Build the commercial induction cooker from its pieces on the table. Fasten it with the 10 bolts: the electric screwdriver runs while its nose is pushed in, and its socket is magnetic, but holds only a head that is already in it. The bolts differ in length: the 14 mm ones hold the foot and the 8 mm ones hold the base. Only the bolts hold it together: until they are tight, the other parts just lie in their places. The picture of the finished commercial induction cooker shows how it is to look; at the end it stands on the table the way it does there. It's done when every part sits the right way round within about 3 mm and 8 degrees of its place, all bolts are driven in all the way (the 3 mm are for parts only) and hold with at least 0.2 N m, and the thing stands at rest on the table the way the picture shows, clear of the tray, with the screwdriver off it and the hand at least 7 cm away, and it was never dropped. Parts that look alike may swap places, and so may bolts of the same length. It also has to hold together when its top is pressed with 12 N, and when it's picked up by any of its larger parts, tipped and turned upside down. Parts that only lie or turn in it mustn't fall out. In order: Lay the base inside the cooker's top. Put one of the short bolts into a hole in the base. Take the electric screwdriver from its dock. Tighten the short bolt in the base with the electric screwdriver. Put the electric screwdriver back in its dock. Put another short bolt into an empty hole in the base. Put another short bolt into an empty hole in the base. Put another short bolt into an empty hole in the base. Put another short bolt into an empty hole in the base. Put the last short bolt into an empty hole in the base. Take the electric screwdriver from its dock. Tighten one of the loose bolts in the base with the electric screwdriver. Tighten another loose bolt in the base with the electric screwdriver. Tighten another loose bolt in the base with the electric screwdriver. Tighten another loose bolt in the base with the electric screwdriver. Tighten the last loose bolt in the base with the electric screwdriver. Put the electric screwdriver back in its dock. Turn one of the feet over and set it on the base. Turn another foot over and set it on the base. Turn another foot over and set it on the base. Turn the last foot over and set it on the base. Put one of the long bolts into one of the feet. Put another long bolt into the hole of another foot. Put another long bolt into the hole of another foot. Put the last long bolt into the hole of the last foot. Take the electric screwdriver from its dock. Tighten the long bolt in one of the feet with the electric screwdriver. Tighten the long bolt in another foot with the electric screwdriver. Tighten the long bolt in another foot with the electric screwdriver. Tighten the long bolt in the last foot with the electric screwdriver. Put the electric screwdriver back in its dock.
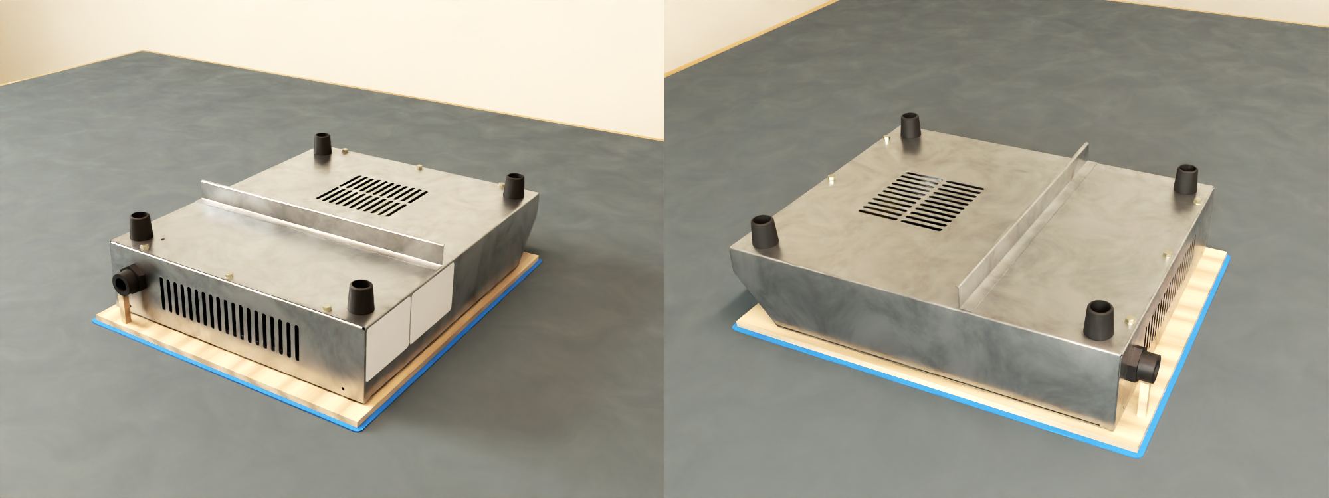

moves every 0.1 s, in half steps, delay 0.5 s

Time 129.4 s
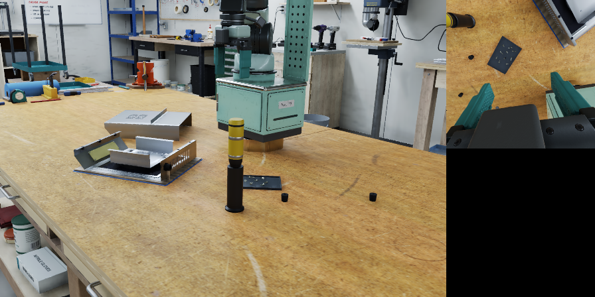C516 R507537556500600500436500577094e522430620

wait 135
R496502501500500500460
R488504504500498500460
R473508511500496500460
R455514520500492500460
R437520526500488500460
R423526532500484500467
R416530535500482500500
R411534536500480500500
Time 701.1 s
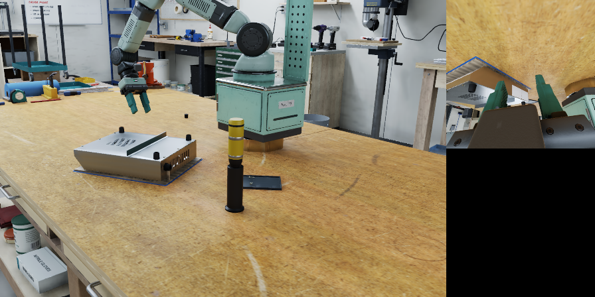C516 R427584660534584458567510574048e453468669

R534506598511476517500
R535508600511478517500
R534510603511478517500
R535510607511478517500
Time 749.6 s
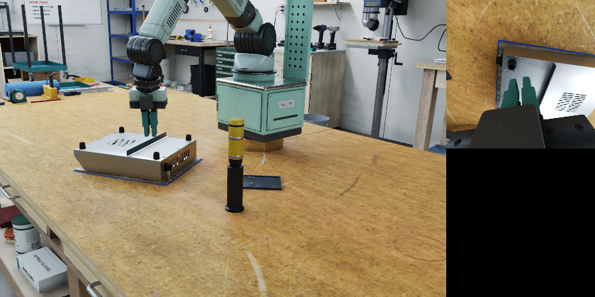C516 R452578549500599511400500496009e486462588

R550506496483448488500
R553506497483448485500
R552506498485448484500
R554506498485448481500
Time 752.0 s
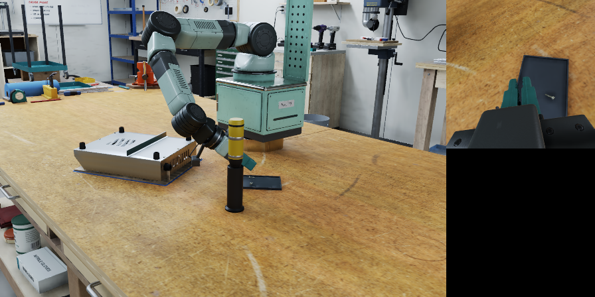C516 R524602553576561521526500403009e454510596

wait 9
R498508501
R498514501
R498518501
R500518500499500498500
R500514500
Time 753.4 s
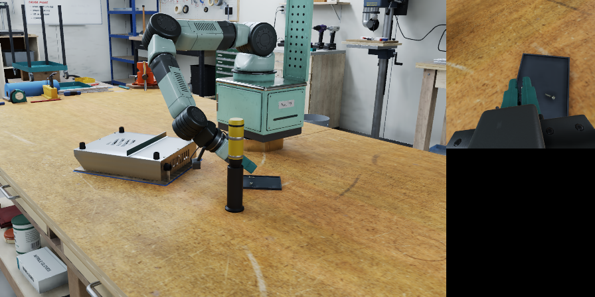C516 R524603553576562520526500403009e454512596

R499508498
R500504500
hold
hold
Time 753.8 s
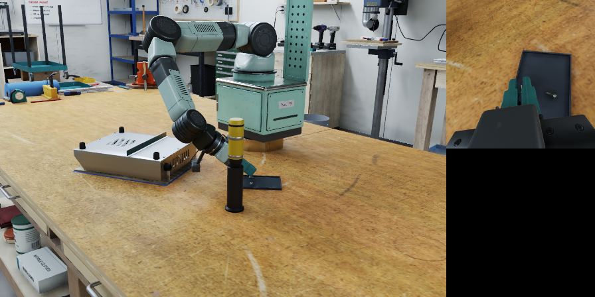C516 R524606553576561520525500403009e454514595

hold
hold
hold
hold
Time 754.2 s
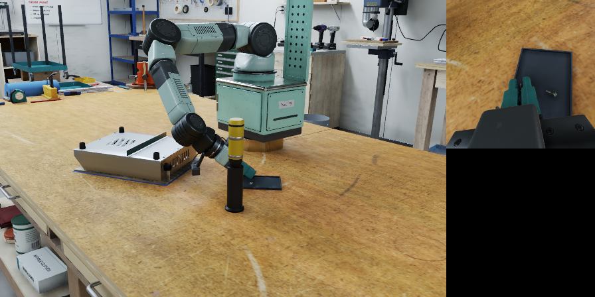C516 R524608553577561520525500403009e454516595

hold
R498500501500500500491
hold
hold
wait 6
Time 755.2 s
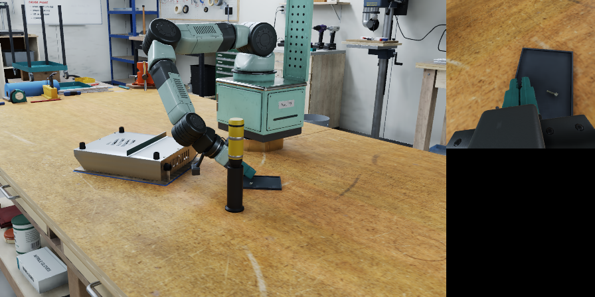C516 R524608553577561520525500403006e454516596

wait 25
R500498500
R500492500
R499478498
R497462500
R487444500499502506500
R468430497497504512500e499410518
R447424493494506522500
R431430493495506529500
R420440492493508533500
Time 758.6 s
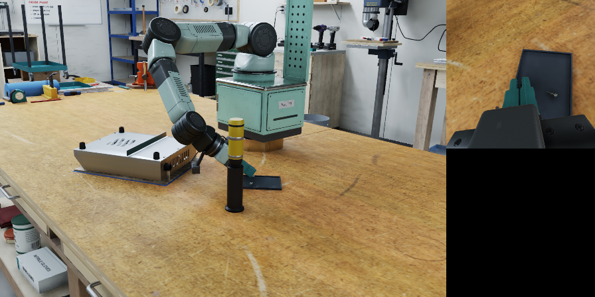C516 R523605553577561520525500403006e454512596

R416452490493510536500
R413460489494510538500
R412466488494510541500
R413474489495510542500
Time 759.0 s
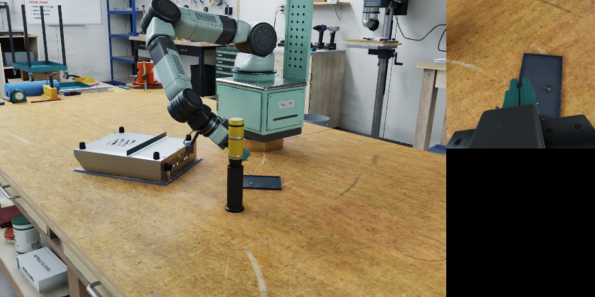C516 R517592553571568516523500403006e454497599

R411480491496510544500
R410486492496510544500
R410492492496512544500
R410500489496512541500
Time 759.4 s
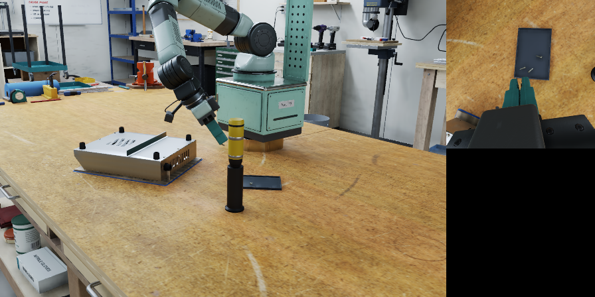C516 R500581551552585508516500401006e458477605

R413510489498510540500
R427524494499508534500
R446534496500506526500
R465540497501504514500
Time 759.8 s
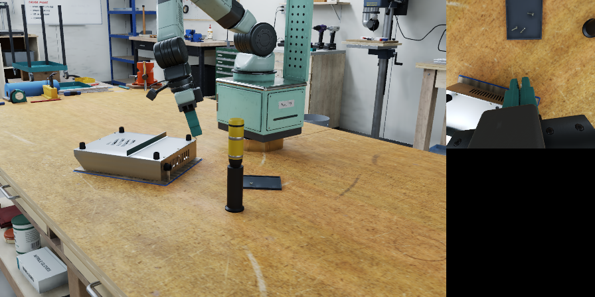C516 R481577549525597502509500400006e467463606

R483534498
R494524499500500503500
R497510500
R500504500
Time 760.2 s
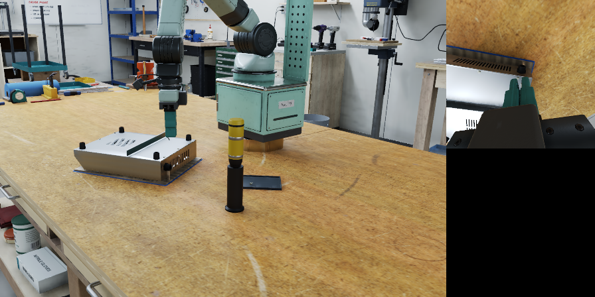C516 R464579547498600500501500400006e475459601

hold
hold
hold
hold
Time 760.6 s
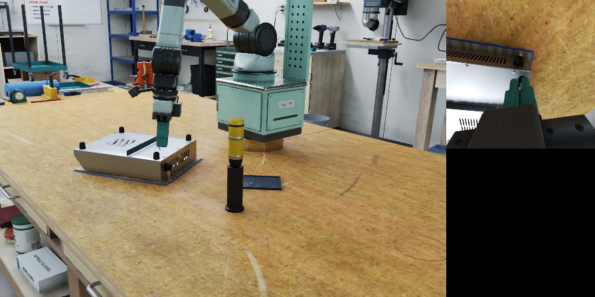C516 R459585546491600500499500400006e476463596

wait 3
R497500500
R493500501
R490502500
R490504500
R490504500
R493506501
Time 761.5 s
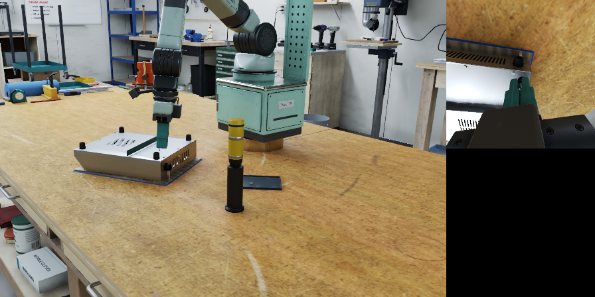C516 R459586546491600500500500400006e476463596

R497508500
R499512498
R502510499
R502508499
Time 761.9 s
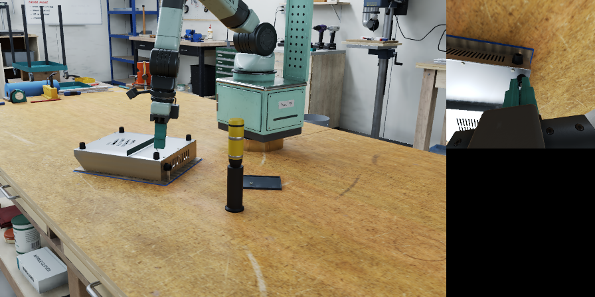C516 R457586547491600500500500400006e475464596

R502506499
R500504500
hold
R500502500
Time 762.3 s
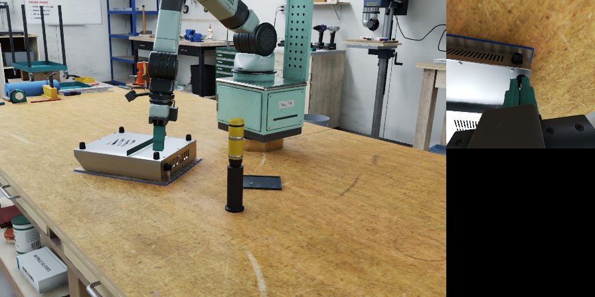C516 R457588546491600500500500400006e474465596

hold
hold
hold
hold
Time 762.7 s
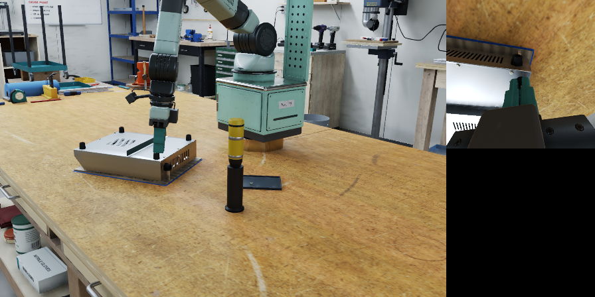C516 R457589546491600500500500400006e474466595

hold
hold
R500500500500500500515
R500500500500500500504
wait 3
R500496500
R500490500500500500510
